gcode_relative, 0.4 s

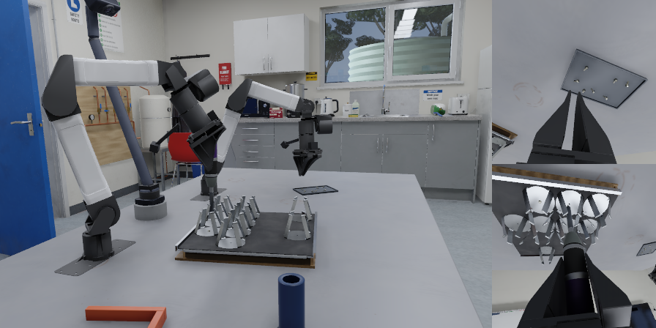R 253 -96 186, 46 24 -86, -47 88 0, 33. L 397 414 74, 7 -15 -99, 71 70 -5, 10. Camera 672 -941 344, -34 93 -16, 94 34 -3

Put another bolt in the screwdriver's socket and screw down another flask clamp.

T1 G91 G1 X2.4 Y3.5 Z-4.2 A0.8 B-0.8 C-0.1 S22.9
T2 G91 G1 X0.9 Y15.4 Z-19.6 A3.8 B1.5 C-17.2 S10.5
